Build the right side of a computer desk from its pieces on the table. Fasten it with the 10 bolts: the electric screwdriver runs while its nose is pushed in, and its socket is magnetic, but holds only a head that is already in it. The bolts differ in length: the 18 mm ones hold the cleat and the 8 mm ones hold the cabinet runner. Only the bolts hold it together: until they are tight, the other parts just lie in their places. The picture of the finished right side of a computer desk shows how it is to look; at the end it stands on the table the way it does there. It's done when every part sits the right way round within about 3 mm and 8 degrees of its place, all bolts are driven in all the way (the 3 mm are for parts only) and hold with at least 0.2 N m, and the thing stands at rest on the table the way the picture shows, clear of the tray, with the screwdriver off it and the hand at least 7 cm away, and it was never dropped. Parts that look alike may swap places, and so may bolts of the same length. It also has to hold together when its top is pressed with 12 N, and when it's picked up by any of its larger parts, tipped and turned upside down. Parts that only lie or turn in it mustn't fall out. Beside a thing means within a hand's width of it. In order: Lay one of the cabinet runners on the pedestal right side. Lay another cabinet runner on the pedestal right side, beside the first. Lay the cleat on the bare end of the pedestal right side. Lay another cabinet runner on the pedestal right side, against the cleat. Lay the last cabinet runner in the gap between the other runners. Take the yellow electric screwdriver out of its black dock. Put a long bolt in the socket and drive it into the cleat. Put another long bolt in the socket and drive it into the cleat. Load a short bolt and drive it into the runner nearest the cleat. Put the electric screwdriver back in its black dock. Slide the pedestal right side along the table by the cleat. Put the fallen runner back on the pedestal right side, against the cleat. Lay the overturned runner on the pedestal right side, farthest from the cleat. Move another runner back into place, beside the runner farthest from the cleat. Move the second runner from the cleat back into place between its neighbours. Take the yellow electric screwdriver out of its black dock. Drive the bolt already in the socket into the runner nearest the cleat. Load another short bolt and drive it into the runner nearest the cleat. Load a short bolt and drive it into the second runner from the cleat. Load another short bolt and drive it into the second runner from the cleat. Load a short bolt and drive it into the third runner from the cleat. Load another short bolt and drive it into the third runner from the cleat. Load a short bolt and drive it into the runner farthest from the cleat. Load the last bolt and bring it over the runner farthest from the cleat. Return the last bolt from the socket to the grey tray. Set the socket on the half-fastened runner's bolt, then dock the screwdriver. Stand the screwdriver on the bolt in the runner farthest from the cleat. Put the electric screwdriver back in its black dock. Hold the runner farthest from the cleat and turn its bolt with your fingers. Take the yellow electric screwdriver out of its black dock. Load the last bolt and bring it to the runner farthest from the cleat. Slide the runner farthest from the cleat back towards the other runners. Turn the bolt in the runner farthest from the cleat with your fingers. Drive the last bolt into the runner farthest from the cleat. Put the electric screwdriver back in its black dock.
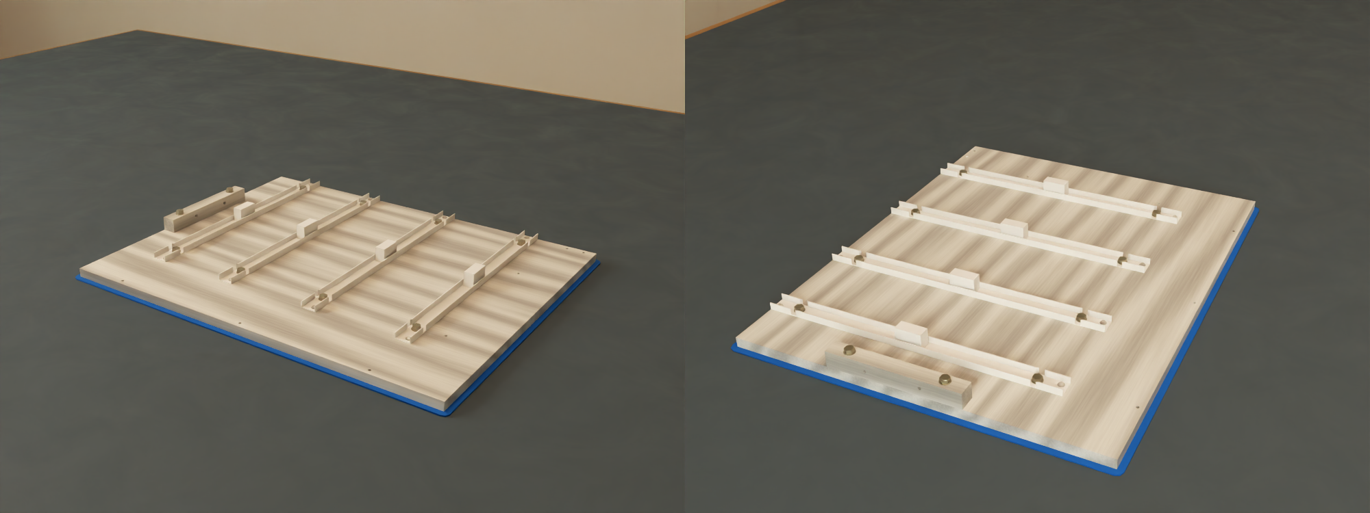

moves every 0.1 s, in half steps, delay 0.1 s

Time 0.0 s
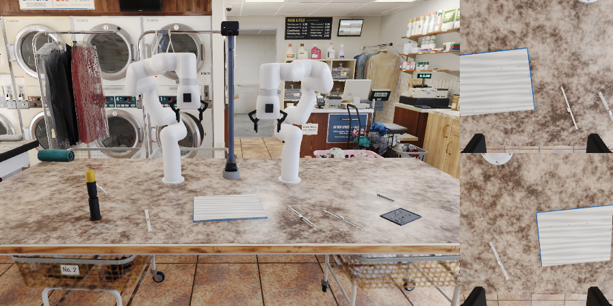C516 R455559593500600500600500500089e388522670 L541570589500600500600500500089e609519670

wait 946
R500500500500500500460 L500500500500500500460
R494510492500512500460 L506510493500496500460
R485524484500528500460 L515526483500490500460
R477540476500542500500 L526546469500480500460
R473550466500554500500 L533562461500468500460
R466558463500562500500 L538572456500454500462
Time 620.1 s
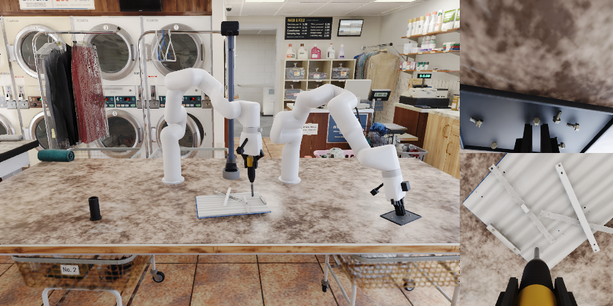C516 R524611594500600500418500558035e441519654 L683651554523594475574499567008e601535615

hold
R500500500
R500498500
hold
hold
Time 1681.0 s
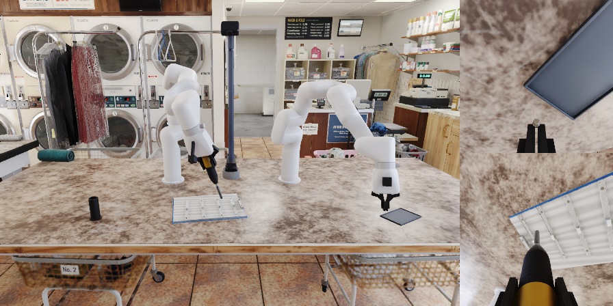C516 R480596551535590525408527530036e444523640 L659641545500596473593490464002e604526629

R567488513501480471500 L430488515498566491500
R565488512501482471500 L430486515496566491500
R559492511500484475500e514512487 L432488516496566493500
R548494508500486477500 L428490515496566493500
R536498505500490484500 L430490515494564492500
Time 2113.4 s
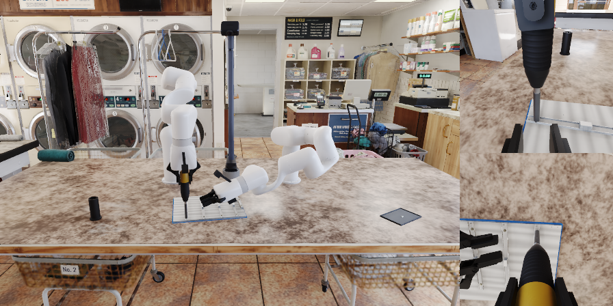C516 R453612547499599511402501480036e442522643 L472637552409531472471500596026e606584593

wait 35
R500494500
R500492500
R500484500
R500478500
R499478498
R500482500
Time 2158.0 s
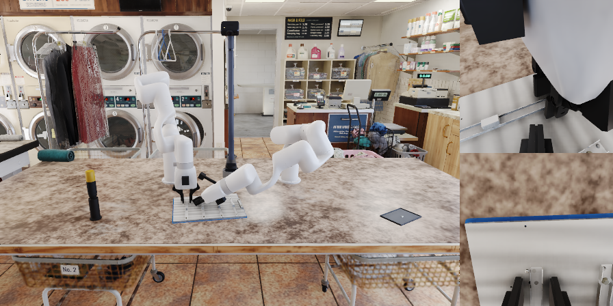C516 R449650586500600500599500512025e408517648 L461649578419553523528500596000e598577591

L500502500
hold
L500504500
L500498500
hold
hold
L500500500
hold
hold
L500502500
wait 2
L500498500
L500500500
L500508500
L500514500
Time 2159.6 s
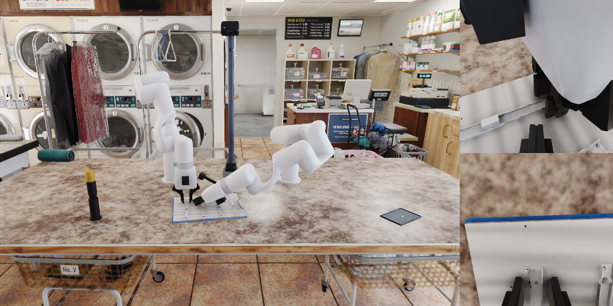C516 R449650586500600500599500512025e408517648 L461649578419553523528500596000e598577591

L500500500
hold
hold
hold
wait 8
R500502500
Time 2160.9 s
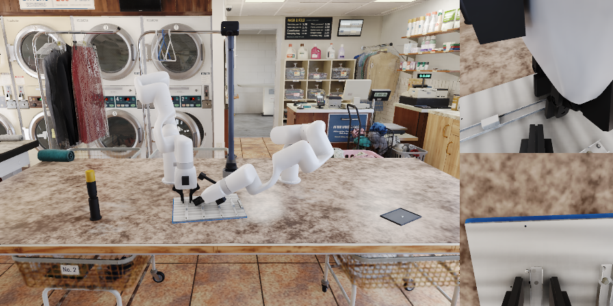C516 R449650586500600500599500512025e408517648 L461649578419553523528500596000e598578591

hold
hold
hold
R500500500500500500474
hold
hold
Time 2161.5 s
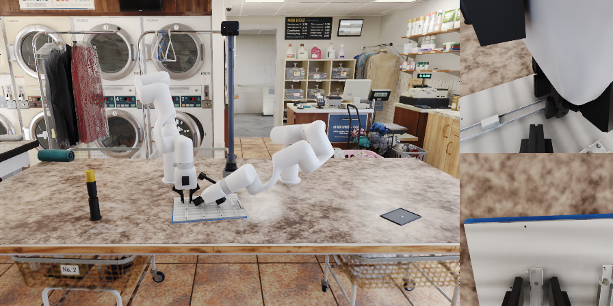C516 R449651586500600500599500512025e408517648 L461649578419553523528500596000e598578591

hold
hold
hold
hold
hold
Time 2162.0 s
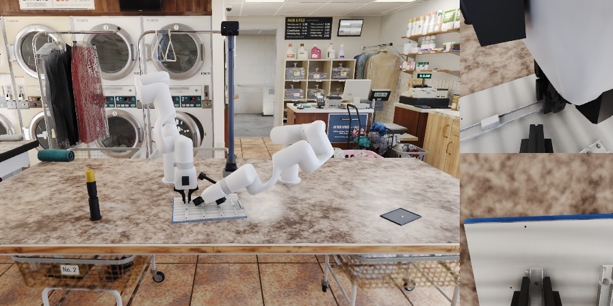C516 R449651586500600500599500512011e408517648 L461649578419553523528500596000e598578591

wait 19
L502498500
L500500500
L500500500
hold
R500500500
hold
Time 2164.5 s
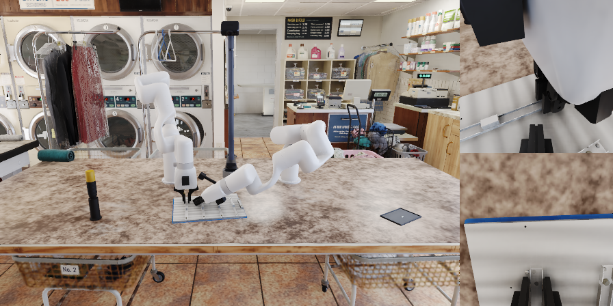C516 R449651586500600500599500512011e408517648 L461649578419553523528500596000e598578591

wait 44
R500498500
hold
hold
R500496500
hold
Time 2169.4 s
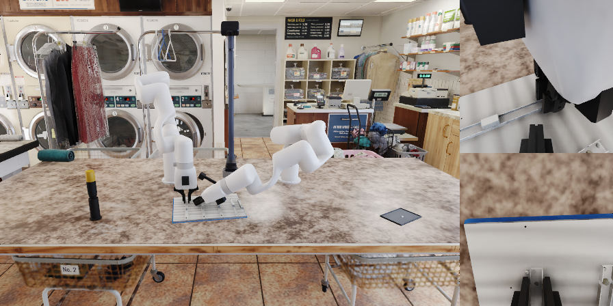C516 R449650586500600500599500512011e408517648 L461649578419553523528500596000e598577591

hold
hold
L500500500
hold
L500502500
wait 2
L500500500
hold
L500502500
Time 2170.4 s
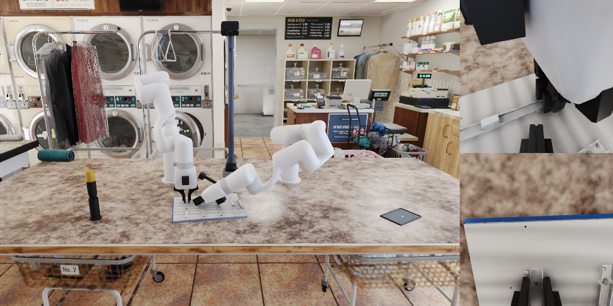C516 R449650586500600500599500512011e408517648 L461649578419553523528500596000e598577591

hold
hold
L500500500
hold
L500502500
hold
hold
L500500500
L500502500
hold
hold
L500500500
hold
L500502500
hold
L500500500
hold
L500502500
hold
hold
L500500500
hold
L500502500
hold
hold
L500500500
hold
L500502500
hold
hold
L500500500
hold
L500502500
hold
hold
L500500500
hold
L500502500
hold
hold
hold
L500500500
hold
hold
L500502500
hold
hold
L500500500
hold
L500502500
hold
hold
L500500500
hold
L498502500
hold
hold
hold
L500500500
hold
L500502500
hold
hold
L500500500
R500498498
R500496498 L500502500
hold
L500500500
R500496498
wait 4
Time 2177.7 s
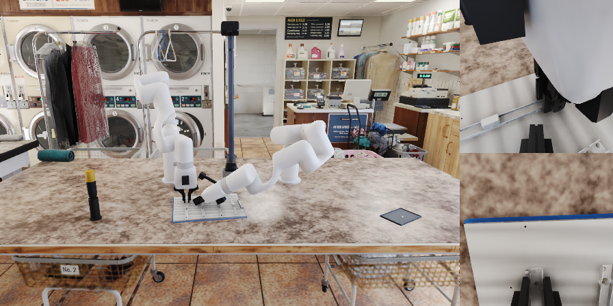C516 R449650586500600500599500512011e407517648 L461649578419553523528500596000e598577591

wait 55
L500504500
L500502500
hold
hold
hold
hold
hold
hold
L500504502
L500502500
hold
hold
hold
hold
hold
L500504502
L500502500
hold
hold
hold
hold
hold
hold
hold
hold
L500504502
L500502500
hold
hold
hold
hold
hold
hold
hold
L500504502
L500502500
hold
hold
hold
hold
R500500500
hold
R500502500 L500502502
hold
R500498500 L500498500
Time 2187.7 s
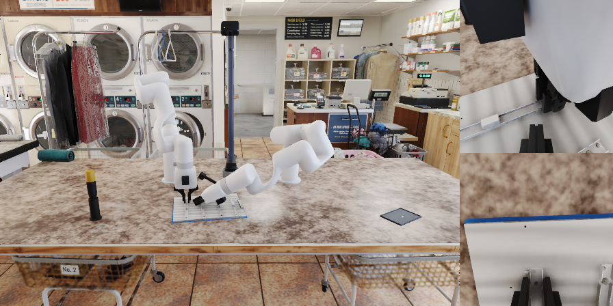C516 R449650586501600500599499512011e408517648 L461649578419553523527500596000e598578591

hold
hold
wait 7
L500502500
hold
hold
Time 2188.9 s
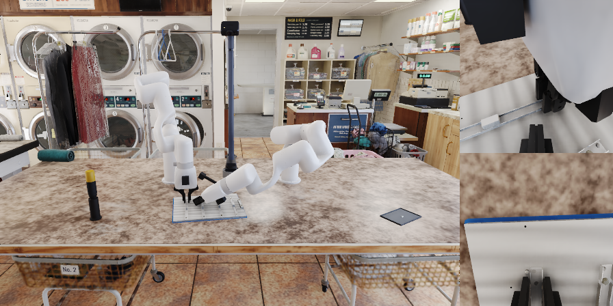C516 R449650586500600500599500512011e408517648 L461649578419553523528500596000e598577591

L500502500
hold
L500504500
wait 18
L500506500
hold
hold
L500508500
hold
hold
hold
hold
hold
hold
hold
hold
hold
hold
hold
hold
hold
hold
hold
L500510500
hold
hold
L500512500
hold
hold
hold
hold
hold
hold
hold
hold
hold
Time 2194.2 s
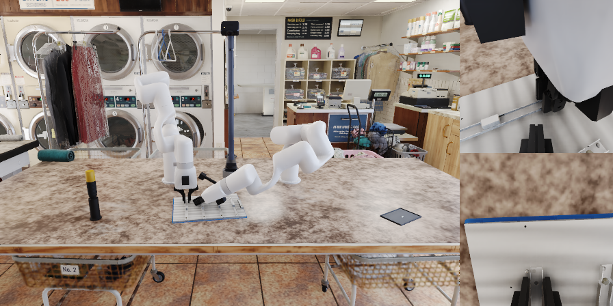C516 R449650586500600500599500512011e408517648 L461649578418553523528500596000e598578591

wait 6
L500512500
hold
L502514500
hold
hold
L500516500
hold
hold
hold
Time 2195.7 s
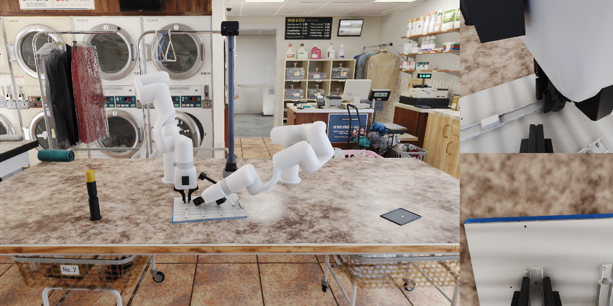C516 R449650586501600500599500512011e408517648 L461649578418553523528500596000e598578591

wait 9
L502516500
hold
hold
L502518500
hold
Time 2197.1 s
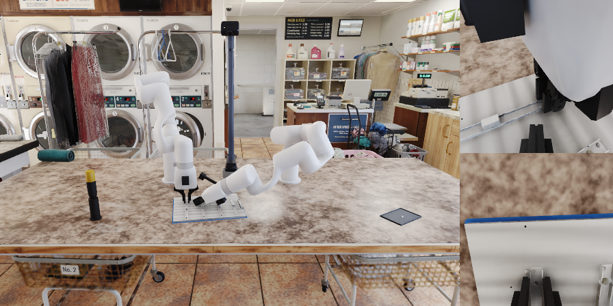C516 R449651586501600500599500512011e408517648 L461649578418552523528500596000e598579591

hold
hold
hold
hold
hold
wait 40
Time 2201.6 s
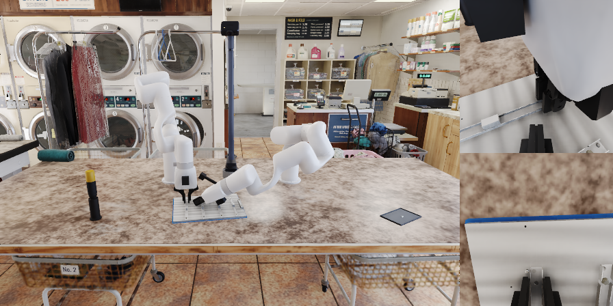C516 R449650586500600500599500512011e408517648 L461649578418552523528500596000e598579591

hold
hold
hold
hold
hold
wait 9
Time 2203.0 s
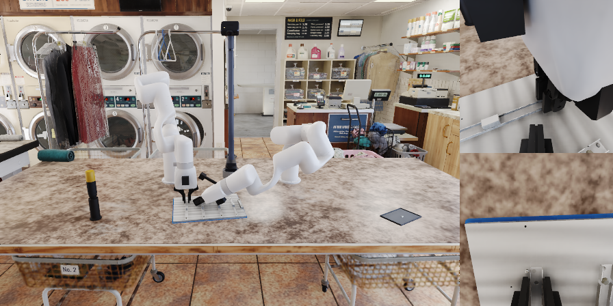C516 R449650586500600500599500512011e408517648 L461649578418552523528500596000e598579591

hold
hold
hold
hold
hold
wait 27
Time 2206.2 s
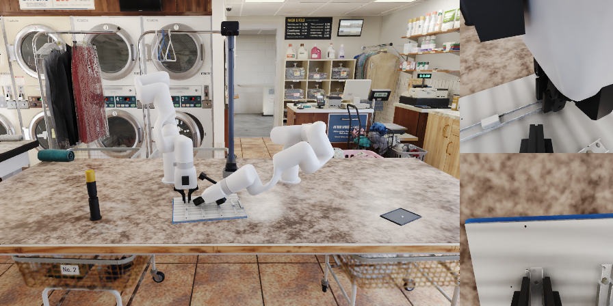C516 R449650586500600500599500512011e408517648 L461649578418552523528500596000e598579591

hold
hold
hold
hold
hold
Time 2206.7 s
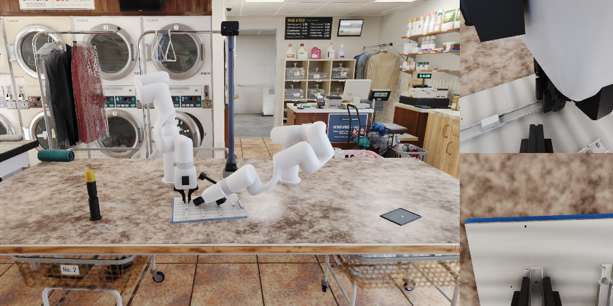C516 R449650586500600500599500512011e408517648 L461649578418552523528500596000e598579591

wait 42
L504518501
hold
L504520501
hold
hold
L504522501
hold
hold
L504524501
hold
hold
hold
hold
hold
hold
hold
hold
hold
hold
hold
hold
hold
hold
hold
hold
L504526501
hold
hold
L504528501
hold
L504530501
hold
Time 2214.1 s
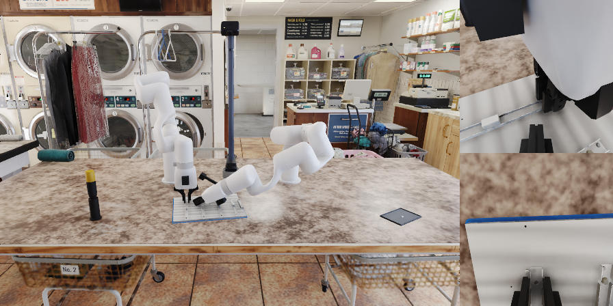C516 R449650586500600500599500512011e408517648 L461649578418552523528501596000e599579591

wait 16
R500496498
hold
hold
hold
hold
hold
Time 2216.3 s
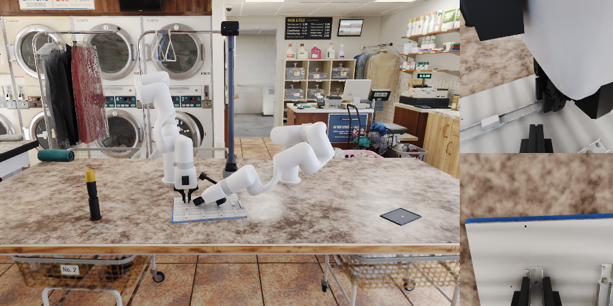C516 R449650586500600500599500512011e408517648 L461649578418552523528501596000e599579591

hold
hold
hold
hold
hold
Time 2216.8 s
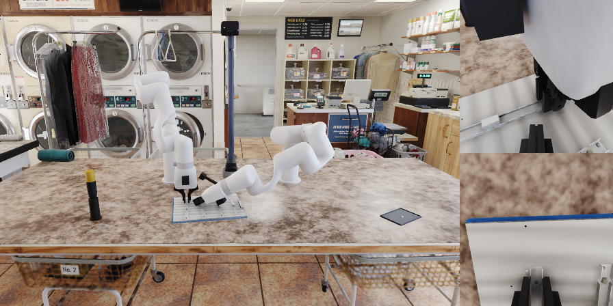C516 R449650586500600500599500512010e408517648 L461649578418552523528501596000e599579591

hold
hold
hold
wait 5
R498502501
hold
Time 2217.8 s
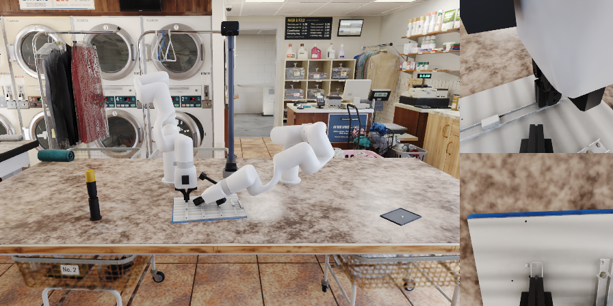C516 R449650586500600500599500512000e407517648 L461649578418552523528501596000e599579591

hold
hold
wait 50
L500498500500500500500
hold
hold
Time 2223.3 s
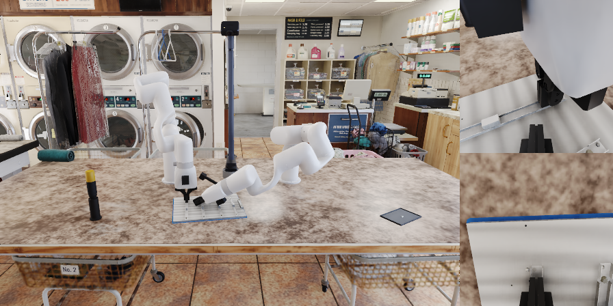C516 R449650586500600500599500512000e407517648 L462649578418551524528501596000e599579591

hold
hold
L500502500
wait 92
L500496500
R500498500 L500482498
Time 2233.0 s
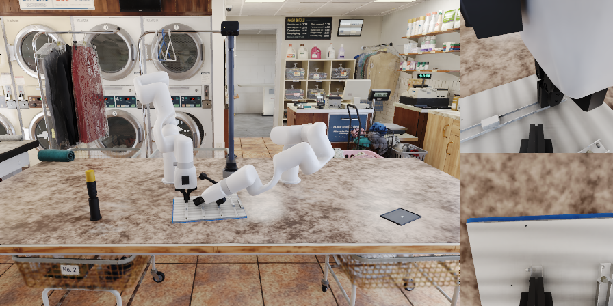C516 R449650586500600500599500512000e407517648 L461649578418552523528501596000e599579591

R500496500500500500526 L501468488
R500496500 L502466461
L504474437
R500498500 L504480420
L503486416
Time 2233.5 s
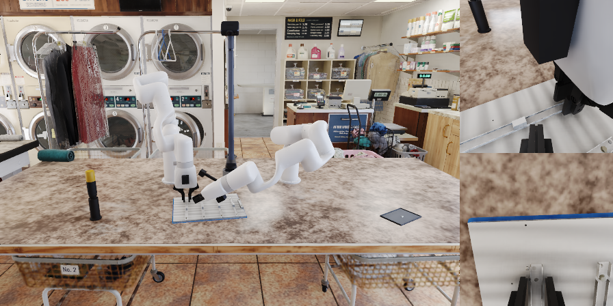C516 R449649586500600500599500512021e406517648 L462642568418552523528501596000e600577592

L502490420
L502492426
L503500441
L498504458
L500508469
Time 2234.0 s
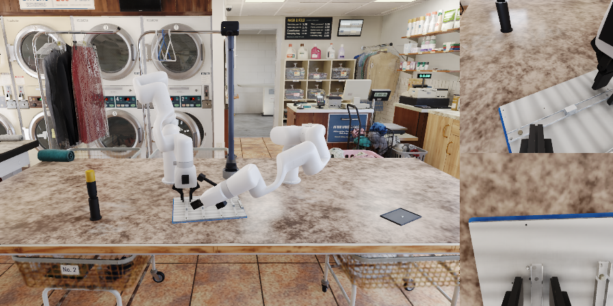C516 R449649586500600500599500512026e406517649 L462641549418552524528501596000e596582591

L502506478
L501504490
hold
hold
hold
hold
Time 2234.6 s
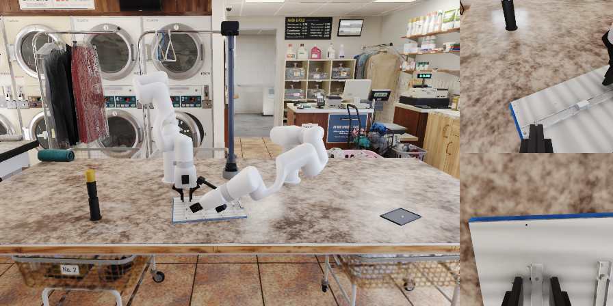C516 R448649586500600500599500512026e406517649 L462642545418552524528501596000e594584590

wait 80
R501504496
R502508492
R501506494
R500504498
hold
